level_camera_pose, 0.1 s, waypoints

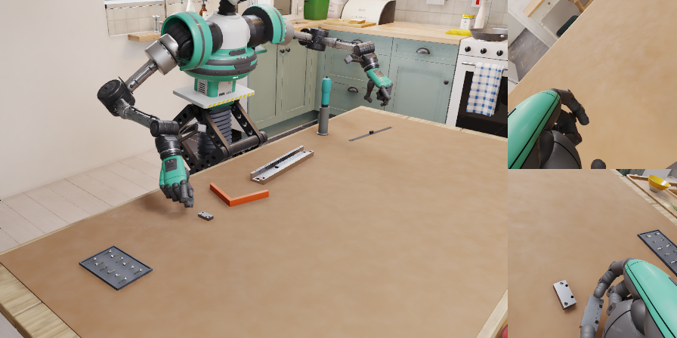R -168 624 1166, 32 95 1, 2 0 -100, 22, tips 16 21 107, 17 71 108, 6 45 63, -11 43 56, -22 42 51. L 473 516 1770, 0 100 0, -56 0 83, 29, tips 16 -17 107, 16 -77 108, 7 -44 74, -10 -40 66, -21 -39 60. Base. Camera 658, 0 41 91, 100 -1 0
R458656541532595501502500400022t500500500i500500500m500500500r500500500l500500500 L618629692500600500444500583029t500500500i500500500m500500500r500500500l500500500 B500500500

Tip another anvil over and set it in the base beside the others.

R469656555531595496488500401006t500510497i500490495 L618629692500600500445500583028i500501500
